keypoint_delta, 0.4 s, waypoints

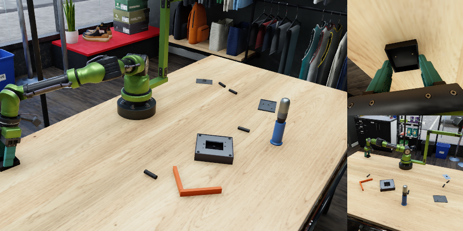R -522 704 953, -19 96 -19, 70 0 -71, 55. Camera 732, 2 48 88, 100 -5 0

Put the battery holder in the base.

R501490501505500491491500505
